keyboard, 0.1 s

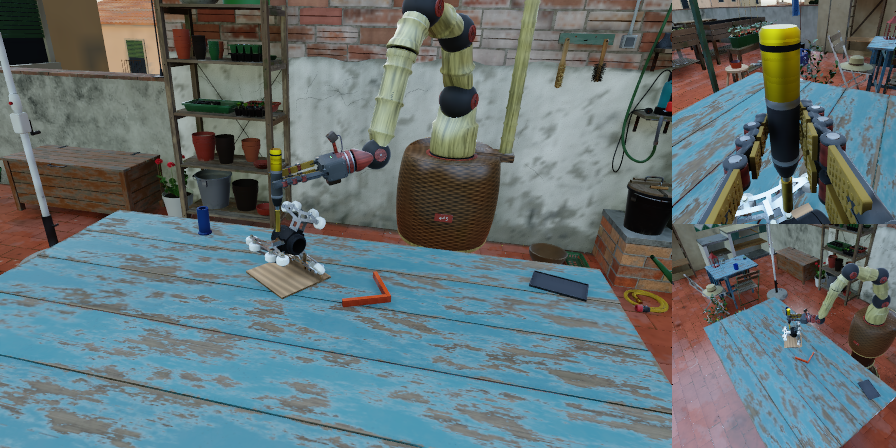R -143 372 1110, -94 21 -28, -29 -1 96, 30. Base. Camera 664, 1 41 91, 100 -2 0

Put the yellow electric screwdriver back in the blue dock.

> x30
